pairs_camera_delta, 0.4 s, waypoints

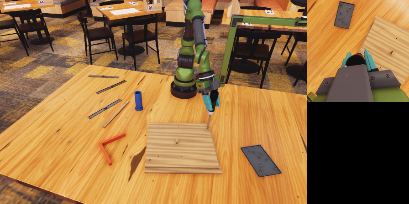R 264 16 881, 28 93 23, -83 36 -43, 39. Camera 720, -2 -80 -60

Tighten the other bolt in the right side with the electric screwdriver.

position x=+0 y=+5 z=+5 rotation rx=+0.0 ry=-0.2 rz=+0.4 grip=-10
